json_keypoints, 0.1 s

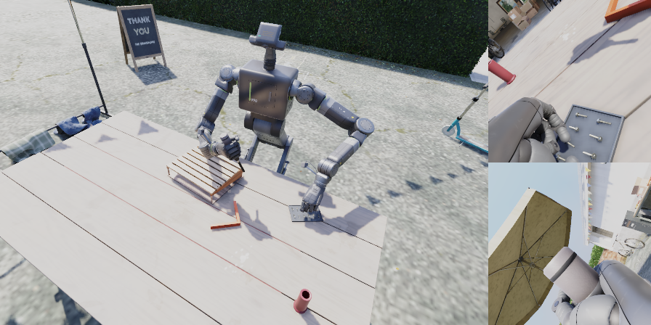R 490 84 330, -43 76 49, 90 41 15, 0, tips 35 62 104, 20 35 73, 5 35 74, -9 31 71, -21 30 70. L 455 408 27, 3 -1 -100, -98 19 -3, 8, tips 17 -30 106, 18 -63 108, 6 -43 74, -10 -40 66, -22 -39 60. Base. Camera 1292 431 948, -70 -29 -65, -42 90 5
{"right": {"points": [541.9, -7.3, 271.0, 481.5, 79.8, 328.1, 499.5, 88.0, 331.1], "thumb": [35.3, 62.0, 103.7], "index": [19.6, 34.7, 72.8], "middle": [5.4, 35.4, 73.6], "ring": [-8.8, 30.8, 71.4], "little": [-20.7, 29.8, 70.3]}, "left": {"points": [451.6, 409.0, 146.7, 441.5, 410.8, 26.3, 469.1, 405.6, 27.2], "thumb": [17.2, -30.2, 106.1], "index": [18.0, -63.4, 107.6], "middle": [6.5, -43.1, 74.3], "ring": [-10.0, -40.2, 66.1], "little": [-21.5, -39.3, 59.5]}, "base": [0.0, 0.0, 0.000]}

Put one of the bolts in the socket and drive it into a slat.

{"right": {"points": [541.9, -7.4, 272.4, 481.3, 80.1, 328.8, 499.3, 88.3, 331.9], "thumb": [33.7, 73.7, 96.4], "index": [19.6, 44.7, 54.8], "middle": [4.5, 40.8, 51.0], "ring": [-10.8, 41.8, 46.4], "little": [-22.2, 38.4, 45.4]}, "left": {"points": [446.8, 402.3, 130.0, 438.8, 403.8, 9.5, 466.6, 398.5, 10.9], "thumb": [17.2, -29.8, 106.1], "index": [17.1, -63.3, 107.5], "middle": [6.4, -43.3, 73.7], "ring": [-10.1, -40.7, 66.1], "little": [-21.5, -39.3, 59.6]}, "base": [-0.1, 0.0, 0.000]}
